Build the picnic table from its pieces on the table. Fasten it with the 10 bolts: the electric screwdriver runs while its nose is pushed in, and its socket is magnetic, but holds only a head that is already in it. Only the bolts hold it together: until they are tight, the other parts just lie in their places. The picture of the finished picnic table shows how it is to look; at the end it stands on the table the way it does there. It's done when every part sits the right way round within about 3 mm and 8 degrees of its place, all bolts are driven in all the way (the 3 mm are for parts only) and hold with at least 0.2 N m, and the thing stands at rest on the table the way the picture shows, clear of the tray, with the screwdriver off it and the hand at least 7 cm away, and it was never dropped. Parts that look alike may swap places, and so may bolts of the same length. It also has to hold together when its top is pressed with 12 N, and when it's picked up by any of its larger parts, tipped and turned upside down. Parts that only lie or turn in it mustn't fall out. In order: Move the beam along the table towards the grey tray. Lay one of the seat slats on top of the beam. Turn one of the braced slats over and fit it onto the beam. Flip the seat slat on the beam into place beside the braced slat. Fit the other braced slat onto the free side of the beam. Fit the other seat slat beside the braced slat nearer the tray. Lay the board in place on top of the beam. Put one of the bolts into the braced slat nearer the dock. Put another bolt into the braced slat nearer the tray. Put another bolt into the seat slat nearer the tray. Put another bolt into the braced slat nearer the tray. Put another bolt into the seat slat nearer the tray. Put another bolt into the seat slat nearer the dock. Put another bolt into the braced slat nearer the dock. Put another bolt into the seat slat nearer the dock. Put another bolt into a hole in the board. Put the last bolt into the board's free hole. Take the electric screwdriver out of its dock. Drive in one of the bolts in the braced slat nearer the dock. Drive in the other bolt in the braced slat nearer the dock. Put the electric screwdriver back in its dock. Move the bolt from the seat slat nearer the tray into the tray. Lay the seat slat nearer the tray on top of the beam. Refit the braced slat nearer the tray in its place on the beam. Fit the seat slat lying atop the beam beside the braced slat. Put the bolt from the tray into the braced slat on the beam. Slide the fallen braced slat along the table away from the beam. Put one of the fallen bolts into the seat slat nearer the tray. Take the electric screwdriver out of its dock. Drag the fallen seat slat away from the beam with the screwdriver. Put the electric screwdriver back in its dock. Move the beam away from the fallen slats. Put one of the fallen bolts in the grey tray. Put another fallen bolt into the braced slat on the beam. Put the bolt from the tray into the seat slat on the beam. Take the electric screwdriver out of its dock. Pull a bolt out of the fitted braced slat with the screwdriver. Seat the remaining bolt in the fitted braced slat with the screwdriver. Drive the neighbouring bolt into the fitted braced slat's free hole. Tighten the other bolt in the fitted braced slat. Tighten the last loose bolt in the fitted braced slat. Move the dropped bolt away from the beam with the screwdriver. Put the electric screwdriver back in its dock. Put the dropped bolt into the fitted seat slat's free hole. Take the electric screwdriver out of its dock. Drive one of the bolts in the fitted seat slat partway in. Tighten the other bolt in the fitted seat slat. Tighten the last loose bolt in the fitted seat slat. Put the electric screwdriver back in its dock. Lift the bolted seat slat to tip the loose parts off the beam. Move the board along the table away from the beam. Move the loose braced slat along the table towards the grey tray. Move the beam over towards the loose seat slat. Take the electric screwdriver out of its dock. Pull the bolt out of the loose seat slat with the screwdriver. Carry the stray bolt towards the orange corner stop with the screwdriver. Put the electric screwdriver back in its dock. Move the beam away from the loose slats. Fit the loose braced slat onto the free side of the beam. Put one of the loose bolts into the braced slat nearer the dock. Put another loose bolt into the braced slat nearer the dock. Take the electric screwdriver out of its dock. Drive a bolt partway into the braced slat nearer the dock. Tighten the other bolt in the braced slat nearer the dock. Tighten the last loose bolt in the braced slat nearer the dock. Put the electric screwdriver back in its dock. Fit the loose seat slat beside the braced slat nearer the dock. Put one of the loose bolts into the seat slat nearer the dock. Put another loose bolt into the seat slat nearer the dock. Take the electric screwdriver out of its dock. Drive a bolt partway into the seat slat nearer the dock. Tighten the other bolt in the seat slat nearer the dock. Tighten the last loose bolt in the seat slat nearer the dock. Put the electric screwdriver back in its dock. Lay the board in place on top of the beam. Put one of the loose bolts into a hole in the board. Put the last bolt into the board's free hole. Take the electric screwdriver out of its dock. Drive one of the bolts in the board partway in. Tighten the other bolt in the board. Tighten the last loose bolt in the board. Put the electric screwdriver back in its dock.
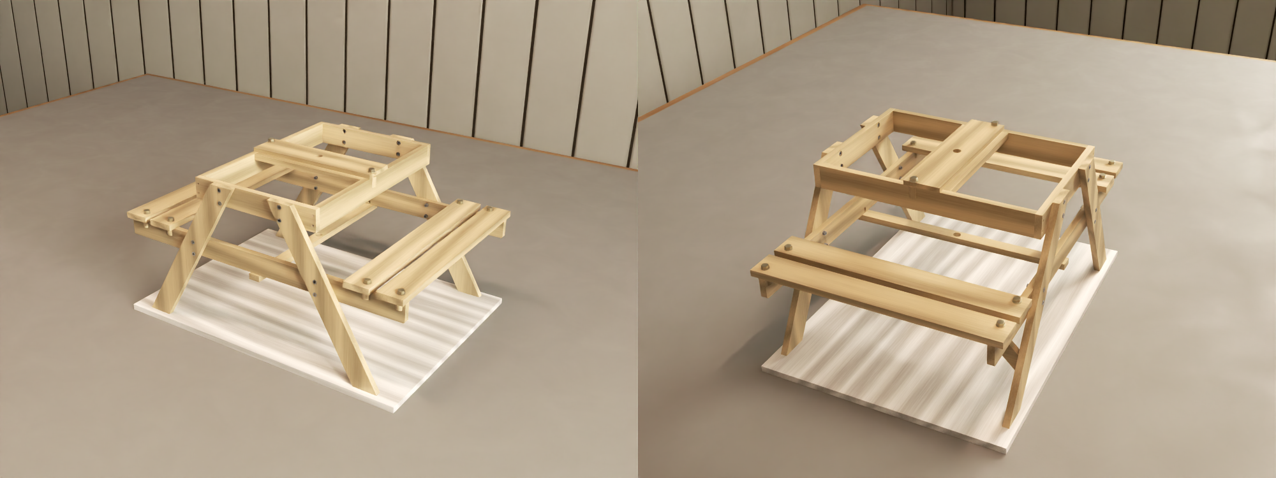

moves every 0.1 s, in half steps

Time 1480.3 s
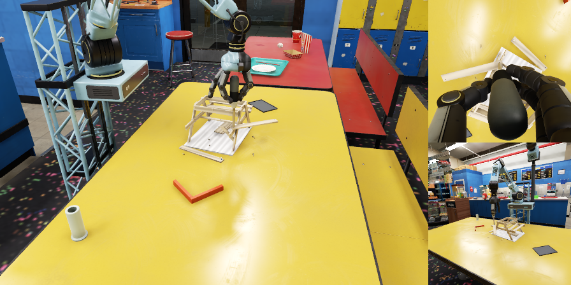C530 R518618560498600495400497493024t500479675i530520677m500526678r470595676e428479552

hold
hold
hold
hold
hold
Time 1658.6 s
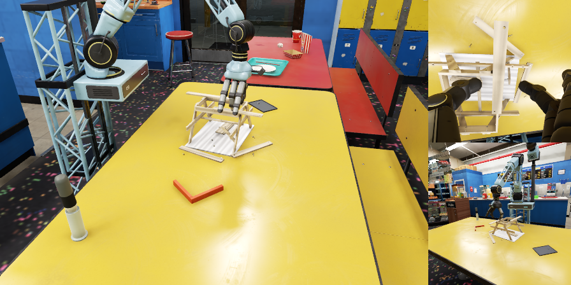C530 R522628566497600494461494408068t500455673i530613666m500546676r470614665e451479613

Rt500465500i500482509m500534499r500481509
Rt500480496m500517497r500490504
hold
hold
hold
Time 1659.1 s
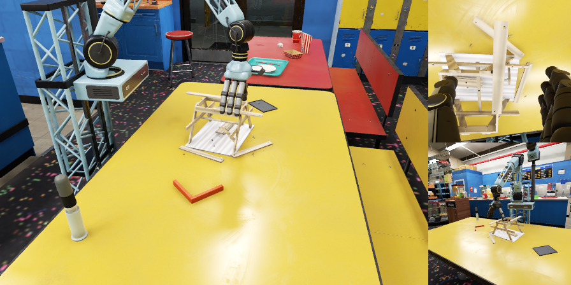C530 R522628566497600494461494408152t500409676i530591678m500590678r470591678e451479613

hold
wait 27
R500498500500498500500t500502500i500498500m500498500r500498500
R499492497504492502500t500506500i500494500m500495500r500494500
R500482496507486504500t500509500i500492500m500492500r500491500
R502468492511472506500t500510500i500490500m500490500r500490500
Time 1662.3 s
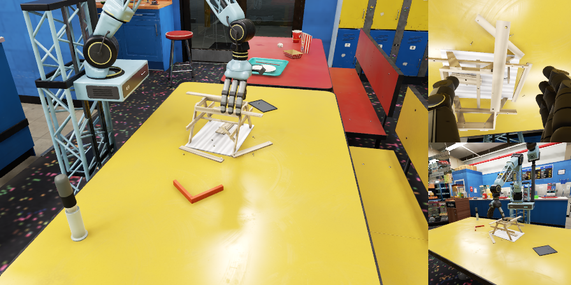C530 R522626566496600497467495406148t500413676i530585678m500585678r470585678e450479611

R503456490516460508500t500510500i500490500m500490500r500490500
R502450488522450510500t500509500i500490500m500490500r500490500
R503446486528444508500t500507500i500490500m500490500r500490500
R505446487531444505500t500506500i500489500m500489500r500489500
R505448487533444502500t500506500i500489500m500489500r500489500e503508447
